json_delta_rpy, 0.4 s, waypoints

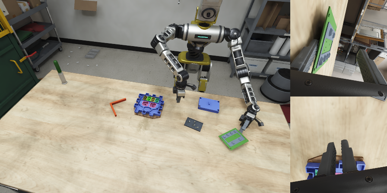R 538 -131 124, 0 1 -100, 98 18 1, 11. L 673 288 48, 86 -49 -16, 13 -8 99, 70. Base. Camera 1384 -214 983, -69 -12 -71, -17 99 0

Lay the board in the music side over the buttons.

{"left": {"position": {"x": 1.7, "y": -1.1, "z": 0.2}, "rotation": {"roll": 3.2, "pitch": 0.9, "yaw": 0.0}, "grip": 0.50}, "base": {"forward": 0.0, "left": -0.1, "turn_left": 0.0}}
